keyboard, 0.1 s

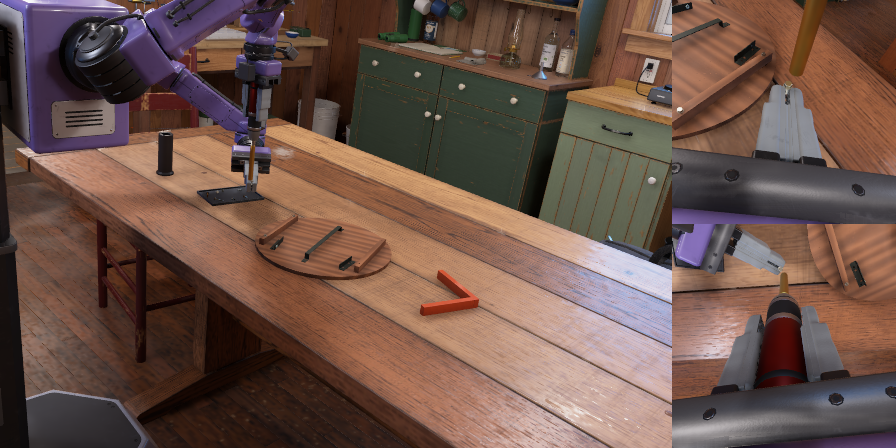R -138 372 1484, 0 100 0, 79 0 -62, 31. L -137 550 1506, 14 34 -93, -99 0 -15, 2. Base. Camera 639, 5 38 92, 99 -12 0

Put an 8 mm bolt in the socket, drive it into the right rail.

R> x31 L> r1 s3 z2
